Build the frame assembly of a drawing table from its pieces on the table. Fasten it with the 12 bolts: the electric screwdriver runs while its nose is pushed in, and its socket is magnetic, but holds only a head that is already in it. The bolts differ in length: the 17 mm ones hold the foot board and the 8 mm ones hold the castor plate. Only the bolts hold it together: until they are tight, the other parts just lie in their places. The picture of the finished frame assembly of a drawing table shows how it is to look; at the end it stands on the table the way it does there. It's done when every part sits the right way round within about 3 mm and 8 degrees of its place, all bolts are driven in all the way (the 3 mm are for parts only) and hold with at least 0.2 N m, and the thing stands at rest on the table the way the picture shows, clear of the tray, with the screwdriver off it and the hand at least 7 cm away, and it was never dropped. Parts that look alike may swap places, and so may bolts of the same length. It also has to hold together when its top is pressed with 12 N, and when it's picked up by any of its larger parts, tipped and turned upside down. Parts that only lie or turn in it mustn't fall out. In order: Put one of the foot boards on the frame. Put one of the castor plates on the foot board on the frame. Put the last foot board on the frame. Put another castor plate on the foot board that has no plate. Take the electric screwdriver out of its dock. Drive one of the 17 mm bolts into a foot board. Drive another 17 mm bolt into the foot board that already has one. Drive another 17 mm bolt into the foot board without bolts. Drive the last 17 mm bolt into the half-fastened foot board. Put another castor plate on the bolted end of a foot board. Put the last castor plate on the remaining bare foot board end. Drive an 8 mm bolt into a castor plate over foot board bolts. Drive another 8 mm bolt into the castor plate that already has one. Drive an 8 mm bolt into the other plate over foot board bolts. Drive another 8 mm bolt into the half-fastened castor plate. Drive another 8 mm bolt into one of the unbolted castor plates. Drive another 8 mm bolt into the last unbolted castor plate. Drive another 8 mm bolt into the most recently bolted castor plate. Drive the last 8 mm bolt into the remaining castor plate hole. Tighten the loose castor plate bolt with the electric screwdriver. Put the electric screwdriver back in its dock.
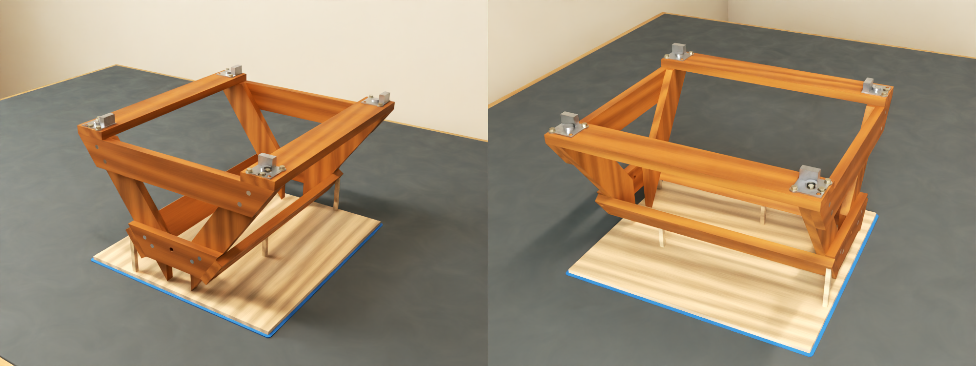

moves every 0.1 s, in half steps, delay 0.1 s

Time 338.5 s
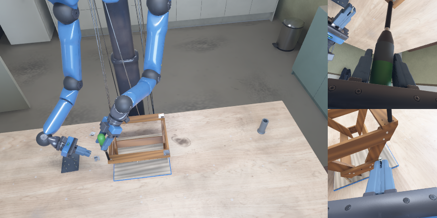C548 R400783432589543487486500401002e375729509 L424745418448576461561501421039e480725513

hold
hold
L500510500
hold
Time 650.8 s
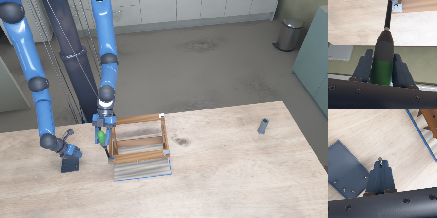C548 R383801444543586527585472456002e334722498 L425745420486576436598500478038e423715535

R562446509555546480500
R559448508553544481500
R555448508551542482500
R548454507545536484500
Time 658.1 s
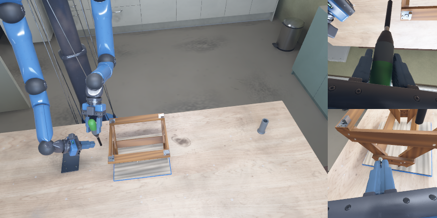C548 R402783447576551540546501411002e335718492 L410736437493578438600501490038e415723547

L455516548494492500500
L474532528496496500500
L491534510
L499528503
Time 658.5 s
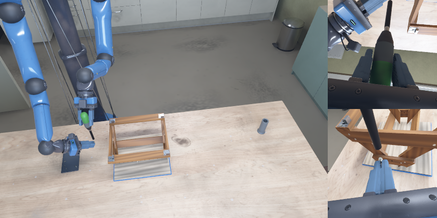C548 R402783447576551540546501411002e335718492 L403742444496576435600500495038e413727556

hold
hold
hold
hold
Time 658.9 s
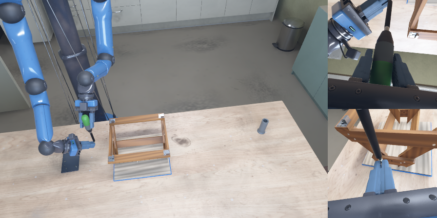C548 R402783447576551540546501411002e335718492 L404744444496576435600501495038e413727557

hold
hold
hold
hold
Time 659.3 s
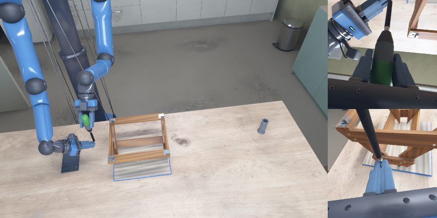C548 R402783447576551540546501411002e335718492 L403744444496576435600501495038e413727557

hold
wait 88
L498502501
L497504499
L498504501
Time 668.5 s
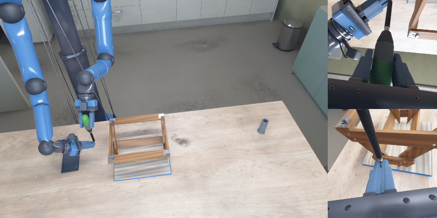C548 R402783447576551540546501411002e335718492 L403745444496576435600501495038e413727557

L500502500
hold
L499500503
L499500503
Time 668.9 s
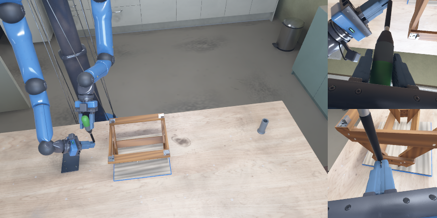C548 R402783447576551540546501411002e335718492 L403745444496576435600500495038e413727557

hold
L499500503
hold
L501500502501496502500
L501500502501490502500
R500496500 L501500502500488500500
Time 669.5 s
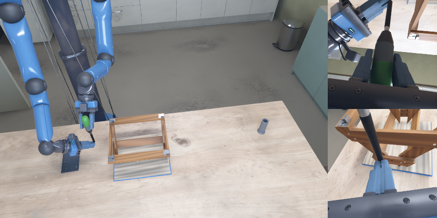C548 R402784447576551540546501411002e335718492 L403746444499576435600501499038e412728557

L501500502500488500500
L501498502501488502500
L501500502501488502500
hold
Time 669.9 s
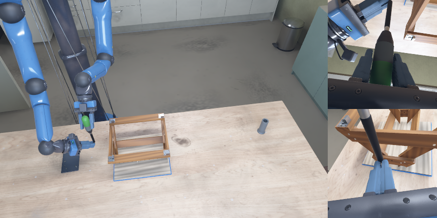C548 R402783447576551540546501411002e335719492 L404746444505576435600501508038e411727557

hold
hold
hold
hold
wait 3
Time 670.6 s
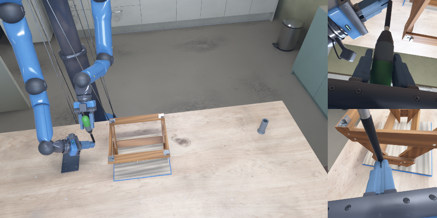C548 R402783447576551540546501411001e335719492 L404746444505576435600501508038e411727557

hold
hold
hold
hold
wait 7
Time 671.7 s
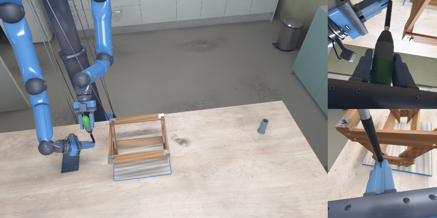C548 R402783447576551540546501411002e335719492 L404746444505576435600501508038e411728557

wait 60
R501500502500502500514
R501500502500502500507
hold
hold
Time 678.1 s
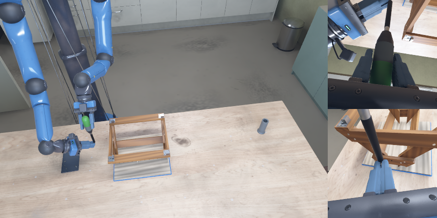C548 R402783447576551540546501411008e335719493 L404746444505576435600501508038e411727557

hold
hold
L499490503
L499478503
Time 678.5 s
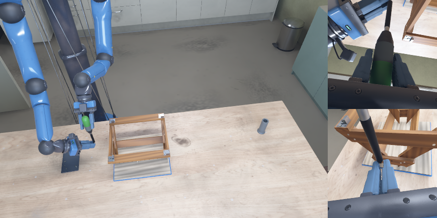C548 R402783447577551540545501411007e335719493 L404746444505576435600501508038e411727557

L506466509500504500500
L514458524503508501500
L527462552503518503500
L538476577504528505500
